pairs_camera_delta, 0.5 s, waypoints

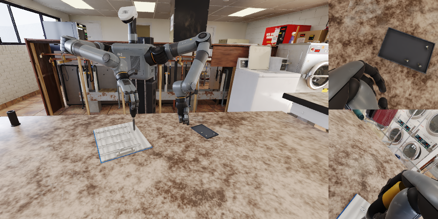R -162 -21 776, 2 93 36, 52 30 -80, 27, tips 17 27 123, 26 70 125, 6 70 124, -14 42 56. L 131 87 883, 6 88 -47, -10 -46 -88, 1, tips 18 -34 107, 25 -59 109, 6 -44 75, -13 -40 66. Base. Camera 1245, 2 -92 -38

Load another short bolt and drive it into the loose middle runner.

R: position x=-5 y=+13 z=-1 rotation rx=+0.1 ry=+0.0 rz=+0.0 grip=-15 thumb thumb_x=+4 thumb_y=+33 thumb_z=-13 index index_x=+0 index_y=-17 index_z=-5 middle middle_x=-1 middle_y=-16 middle_z=-6 ring ring_x=+0 ring_y=+0 ring_z=+0 | L: position x=+45 y=+6 z=+2 rotation rx=-2.4 ry=+35.9 rz=-5.1 grip=+1 thumb thumb_x=+0 thumb_y=+0 thumb_z=+0 index index_x=+0 index_y=+0 index_z=+0 middle middle_x=+0 middle_y=+0 middle_z=+0 ring ring_x=+0 ring_y=+0 ring_z=+0
